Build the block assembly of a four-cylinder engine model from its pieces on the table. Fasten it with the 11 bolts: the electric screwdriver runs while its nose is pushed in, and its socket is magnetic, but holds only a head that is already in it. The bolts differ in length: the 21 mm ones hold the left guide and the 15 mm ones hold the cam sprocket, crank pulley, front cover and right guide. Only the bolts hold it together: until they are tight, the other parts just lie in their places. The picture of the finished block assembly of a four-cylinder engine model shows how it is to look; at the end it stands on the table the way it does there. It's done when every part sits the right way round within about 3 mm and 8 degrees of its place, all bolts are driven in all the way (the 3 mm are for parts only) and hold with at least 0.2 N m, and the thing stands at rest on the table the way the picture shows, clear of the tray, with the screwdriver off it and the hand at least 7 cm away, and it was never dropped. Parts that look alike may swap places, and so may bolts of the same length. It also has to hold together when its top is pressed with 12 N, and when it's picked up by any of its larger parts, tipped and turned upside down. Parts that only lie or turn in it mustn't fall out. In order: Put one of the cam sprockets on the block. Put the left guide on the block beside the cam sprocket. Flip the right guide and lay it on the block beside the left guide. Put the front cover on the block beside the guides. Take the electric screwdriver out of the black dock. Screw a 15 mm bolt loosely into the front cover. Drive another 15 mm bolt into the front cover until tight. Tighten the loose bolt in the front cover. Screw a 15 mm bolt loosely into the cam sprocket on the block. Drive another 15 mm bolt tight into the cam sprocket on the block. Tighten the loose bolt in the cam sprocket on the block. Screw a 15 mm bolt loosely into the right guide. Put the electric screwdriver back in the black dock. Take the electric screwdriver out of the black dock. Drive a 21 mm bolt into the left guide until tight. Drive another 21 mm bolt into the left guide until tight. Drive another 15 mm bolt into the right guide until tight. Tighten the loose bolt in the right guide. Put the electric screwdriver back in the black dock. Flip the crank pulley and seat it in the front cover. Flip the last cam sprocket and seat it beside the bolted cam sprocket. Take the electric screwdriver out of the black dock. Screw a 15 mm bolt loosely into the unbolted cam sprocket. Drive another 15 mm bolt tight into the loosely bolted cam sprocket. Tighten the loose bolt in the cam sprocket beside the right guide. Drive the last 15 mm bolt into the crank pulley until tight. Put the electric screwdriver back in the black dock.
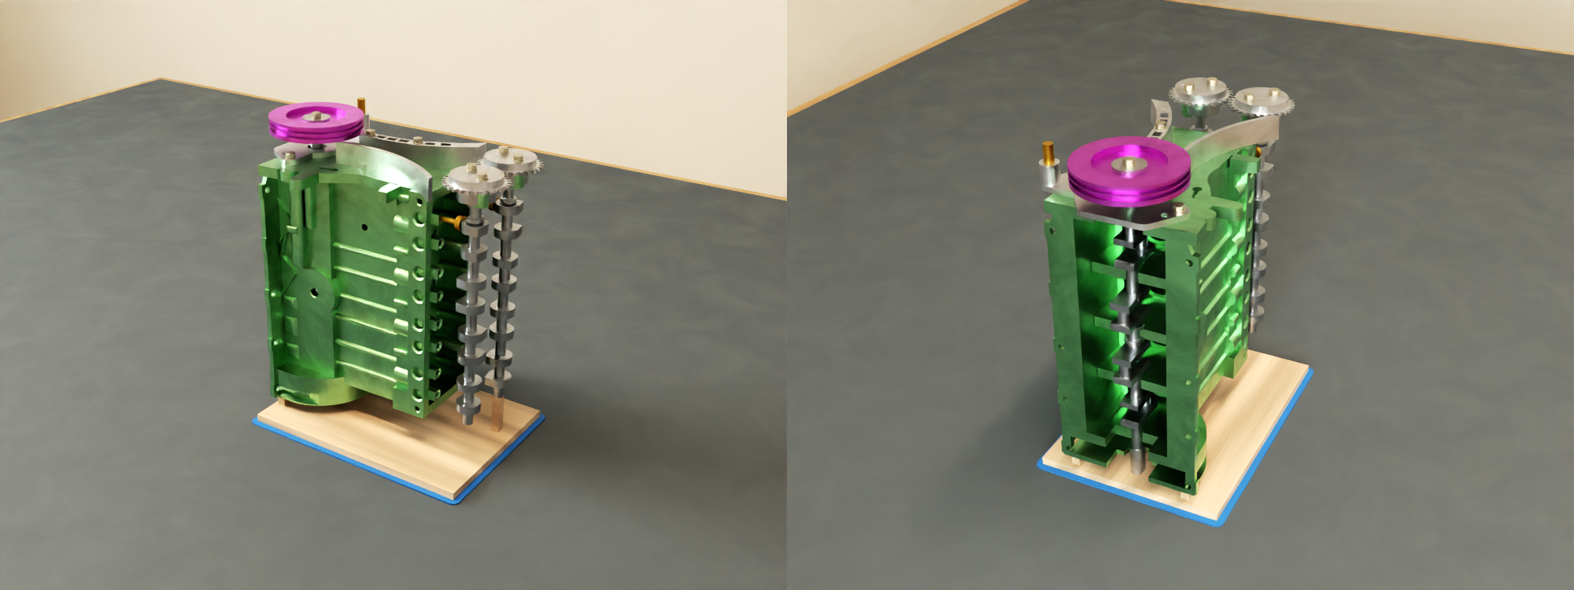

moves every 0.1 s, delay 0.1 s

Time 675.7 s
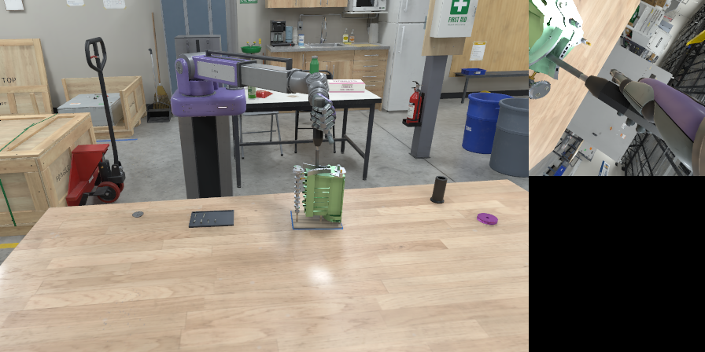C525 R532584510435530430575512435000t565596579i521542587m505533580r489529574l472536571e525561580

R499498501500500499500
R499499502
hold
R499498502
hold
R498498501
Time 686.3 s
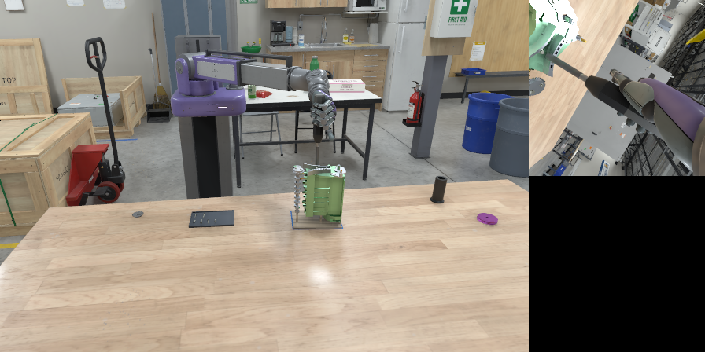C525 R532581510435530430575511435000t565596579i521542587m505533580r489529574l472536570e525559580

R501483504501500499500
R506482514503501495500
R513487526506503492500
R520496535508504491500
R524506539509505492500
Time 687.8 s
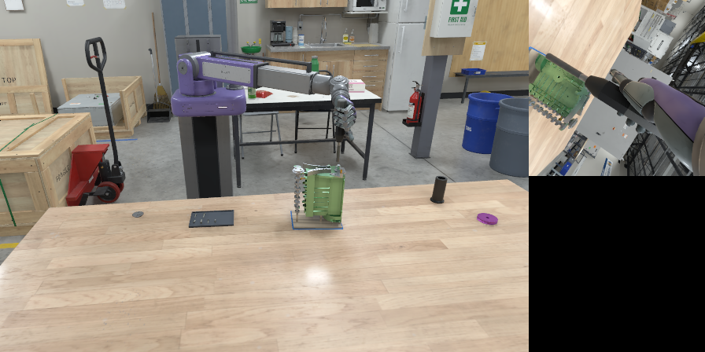C525 R555593545433531433573513433000t565596579i521542587m505533580r489529574l472536570e546569610

hold
hold
hold
B501502500
B505508500
B510516501
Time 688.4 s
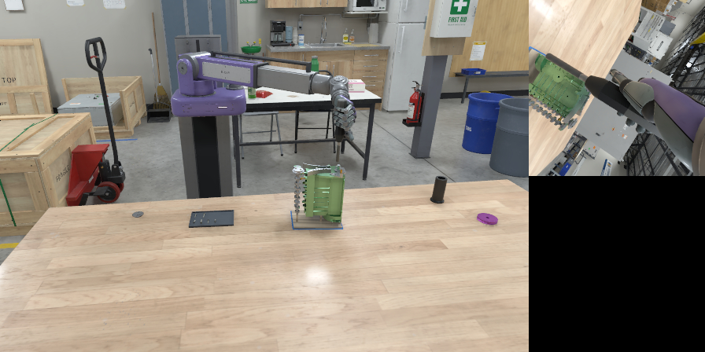C525 R555593545433531432574513434000t565596579i521542587m505533580r489529574l472536570e546569610

B515526502
B520534502
B524541503
B527547503
B530551503
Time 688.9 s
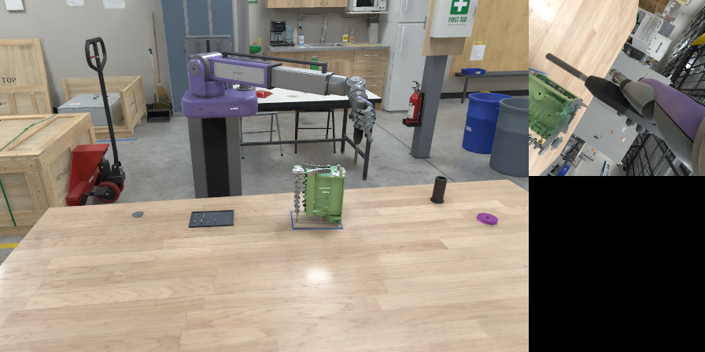C525 R573593538434531432574513434000t565596579i521542587m505533580r489529574l472536570e563569603

B533555504
B534558504
B533557504
B532555504
B531553503
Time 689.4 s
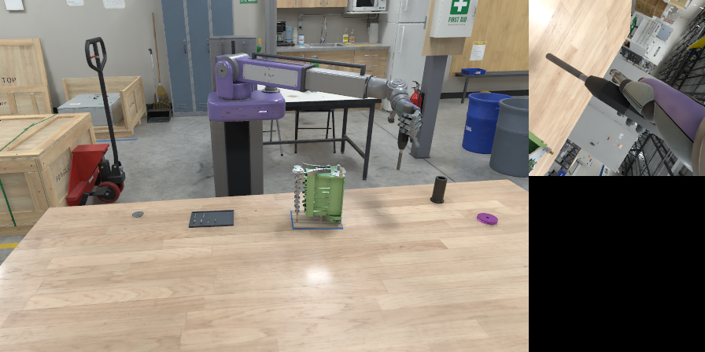C525 R607594526435531431575513435000t565596579i521542587m505533580r489529574l472536570e596569590

B527547503
B524541503
B521534502
B516526501
B510518501
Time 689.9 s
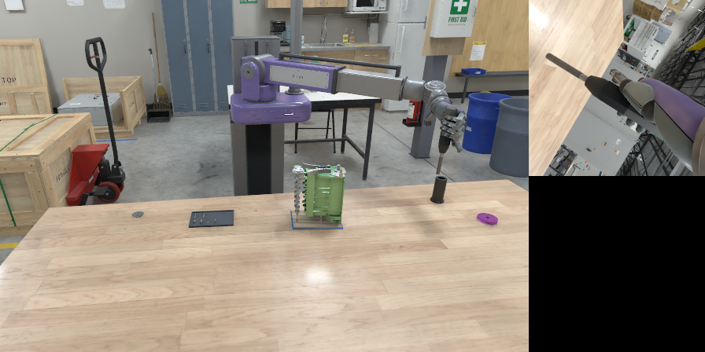C525 R634593516435531430576513436000t565596579i521542587m505533580r489529574l472536570e623569580

B505508501
hold
hold
hold
hold
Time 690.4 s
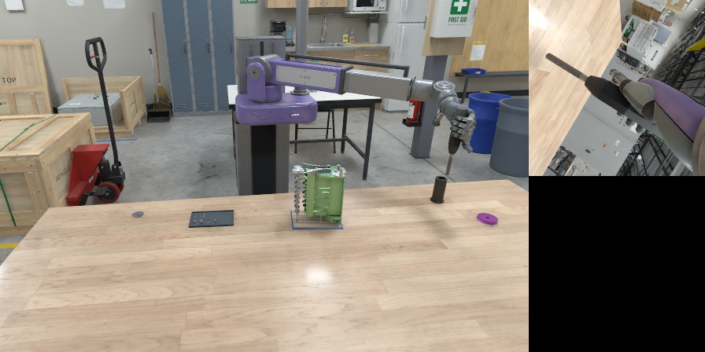C525 R639593514436532430576513436000t565596579i521542587m505533580r489529574l472536570e628569578

hold
hold
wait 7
R499497501
R500494503
R501491507
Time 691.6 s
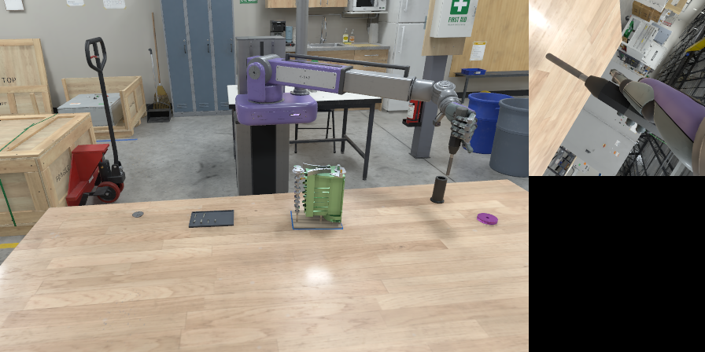C525 R639593514436531430576513436000t565596579i521542587m505533580r489529574l472536570e628568578

R504495515
R508501524
R511505533499500499500
R513506538499501499500
R513507539
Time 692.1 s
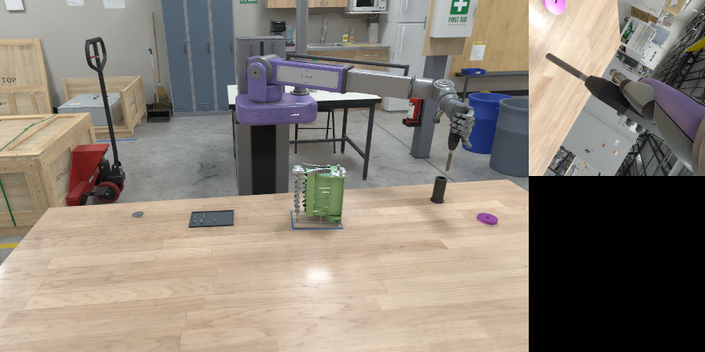C525 R644594526436531430576512436000t565596579i521542587m505533580r489529574l472536570e632570589

R512507537
R510507533500501500500
R509508529
R506511517
R503514506500500499500
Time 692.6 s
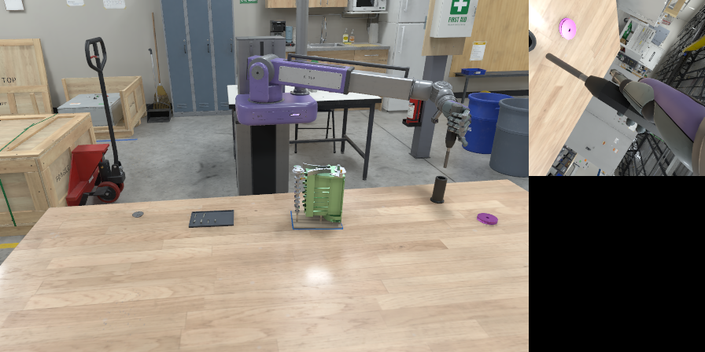C525 R649598541435530430575512435000t565596579i521542587m505533580r489529574l472536570e637574602

R501510501
hold
hold
hold
hold
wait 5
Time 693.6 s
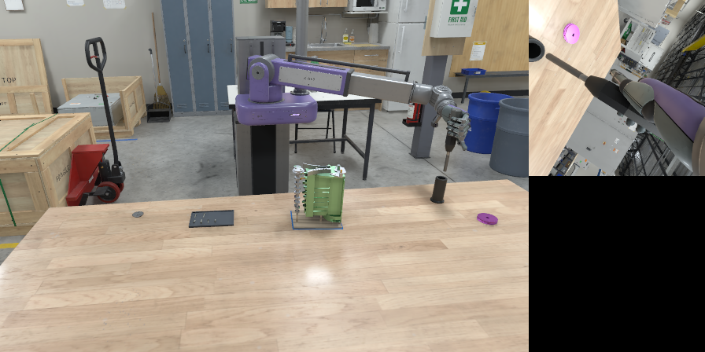C525 R650601541435530430575511435000t565596579i521542587m505533580r489529574l472536570e637577602

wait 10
R498501500
R495509498
R493520497501500500500
R494530498
R497536500
R498537500
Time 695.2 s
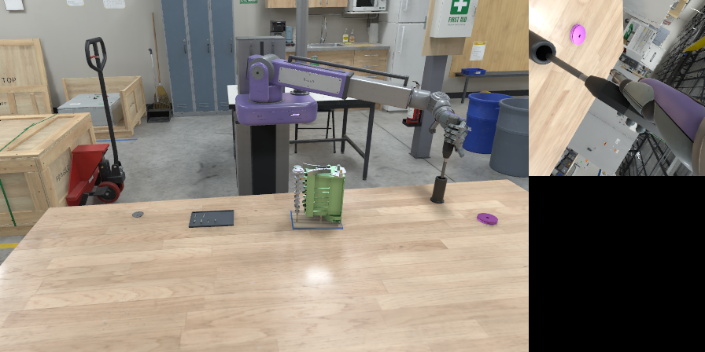C525 R648611540435530430575511435000t565596579i521542587m505533580r489529574l472536570e636587601

R499533500
R498527501
R499519501
R499511501
R499503501
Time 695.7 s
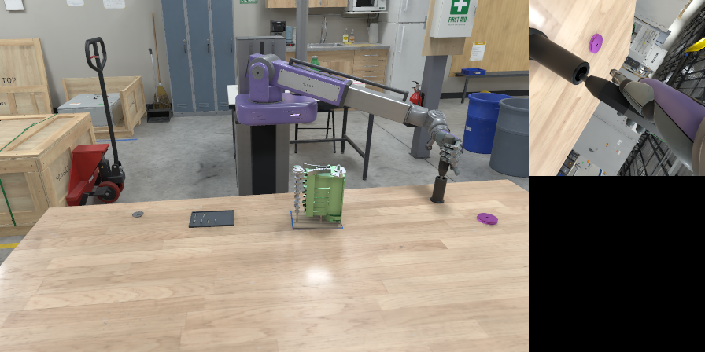C525 R648625540435530430575512435000t565596579i521542587m505533580r489529574l472536570e636598601

hold
R499498501501500499500
hold
hold
hold
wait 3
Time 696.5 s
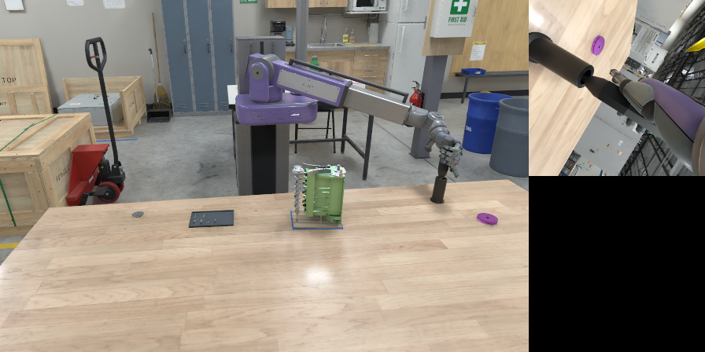C525 R648626541435531430575512435000t565596579i521542587m505533580r489529574l472536570e636598601

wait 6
R500499500
R502500500
R503501500
R502501500
R500501500
R499501501
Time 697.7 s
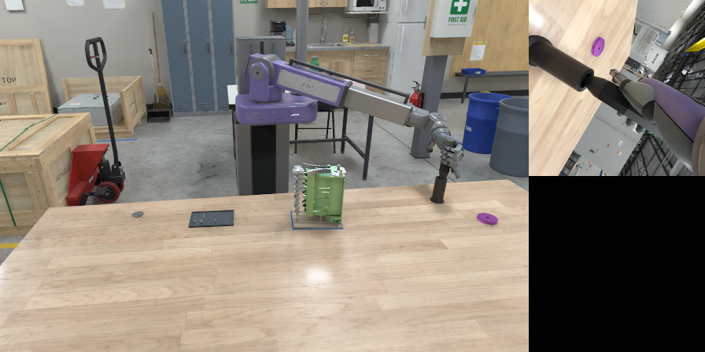C525 R649627540435531430575511435000t565596579i521542587m505533580r489529574l472536570e637598601

R499502500
R499503500
R499498500
hold
hold
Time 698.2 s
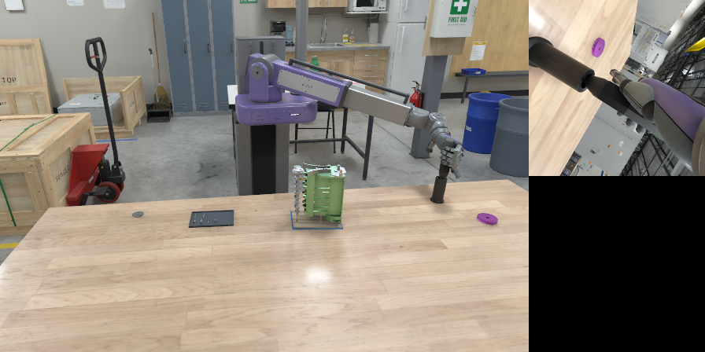C525 R649627540435531430575511435000t565596579i521542587m505533580r489529574l472536570e637598601

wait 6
R500499501
hold
hold
R499500501
R498499501
hold
R498499500
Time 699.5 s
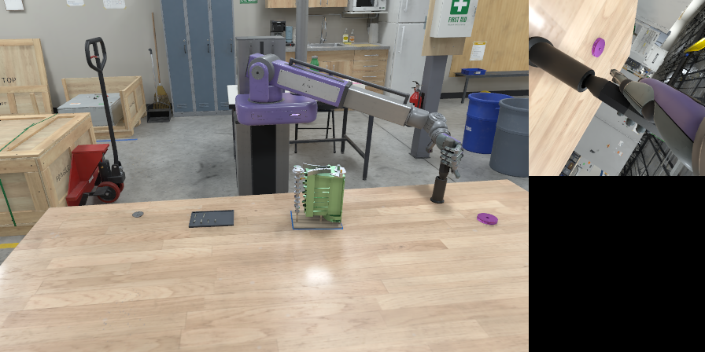C525 R649627541435531430575511435000t565596579i521542587m505533580r489529574l472536570e637599601

R498499499
hold
R499499498
hold
R500499498
R501499499
hold
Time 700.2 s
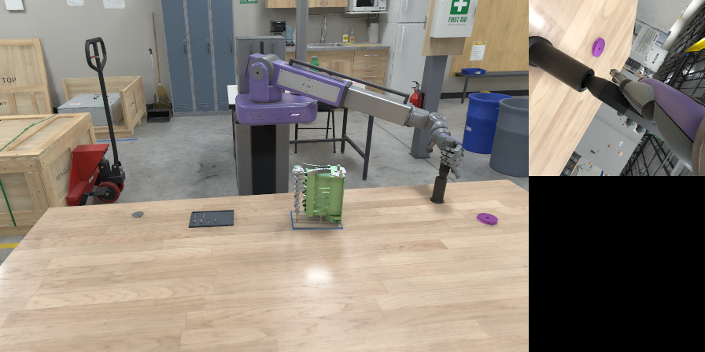C525 R649627540435531430575512435000t566596579i521542587m505533579r489529574l472536570e637598601

R501499501i500498496
R501499502
R501499503
R500499503i500498495
R498499503
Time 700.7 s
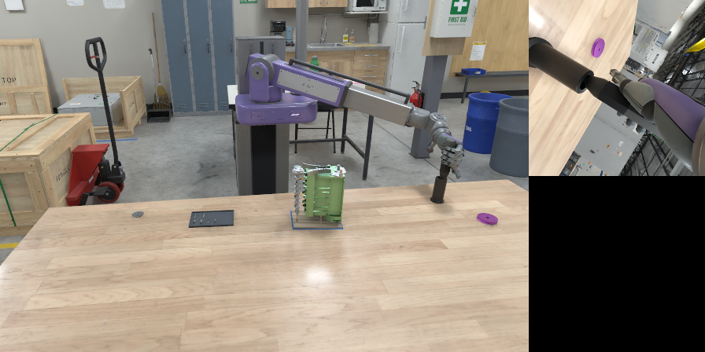C525 R650627541435531430575512435000t565596579i521541587m505533580r489529574l472536570e638599601

R497499502
R496498501
R496499500
R496499499
R498498498
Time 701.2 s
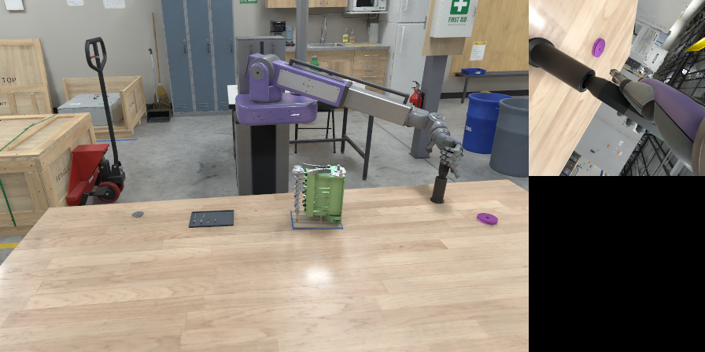C525 R649627541435531430575511435000t565596579i521541587m505533579r489529574l472536570e636599602

R500498498
R502498499
hold
hold
hold
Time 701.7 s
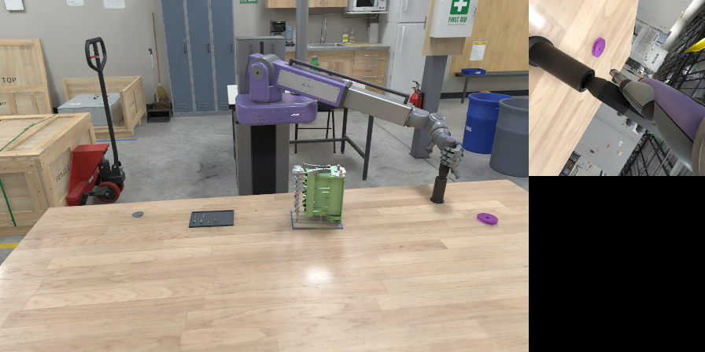C525 R649627540435531430575512435000t566596579i521541587m505533579r489529574l472536570e637599601

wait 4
R499499500
R499500500
R499501500
R499502500
R500502500
R500502500
R500502500
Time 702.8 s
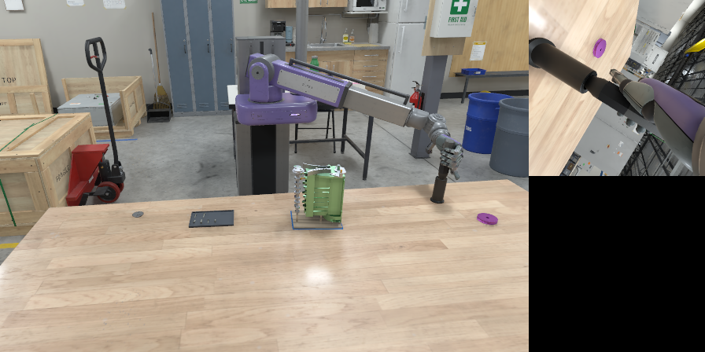C525 R649628541435531430575512435000t566596579i521541586m505533579r489529574l472536570e637600601

R499499500
Rm500499494
hold
hold
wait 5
Rt499500501i500500498m500501499r500501500l500501501
